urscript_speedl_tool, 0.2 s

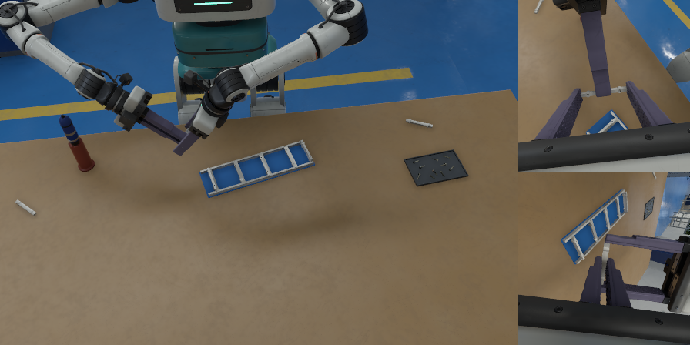R -255 1009 920, 79 57 -21, 55 -82 -15, 8. L -242 1007 917, -56 82 14, 25 0 97, 77. Base. Camera 1920, -4 78 62, 100 5 0

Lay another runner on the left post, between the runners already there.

speedl(in_tool([0.000, 0.000, 0.000, 0.00, 0.00, 0.00]), a=5) # right
rq_move(207) # right
speedl(in_tool([0.000, 0.000, 0.000, 0.00, 0.00, 0.00]), a=5) # left
rq_move(109) # left
set_base([0.000, 0.000, 0.00])
